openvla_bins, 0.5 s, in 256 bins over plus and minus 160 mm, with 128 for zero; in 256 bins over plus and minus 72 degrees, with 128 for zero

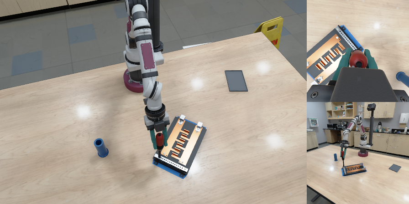R 26 159 879, 12 82 56, -95 25 -16, 30. Camera 972, -2 -59 -81

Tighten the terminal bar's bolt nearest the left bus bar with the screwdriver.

128 129 129 128 128 128 1
